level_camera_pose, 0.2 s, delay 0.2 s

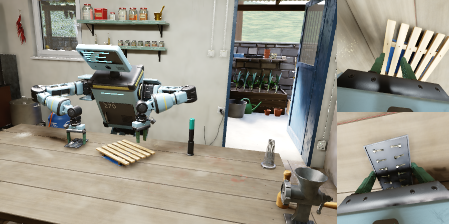R -593 666 1635, 0 100 0, -99 0 16, 96. L -149 590 1507, 0 100 0, -68 0 -74, 44. Base. Camera 691, 1 26 97, 100 -3 0
R352667659500600500401500516096 L463648627500600500432500426044 B500500500

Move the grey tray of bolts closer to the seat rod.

R357667661500600500400500509086 L463647627500600500432500426044
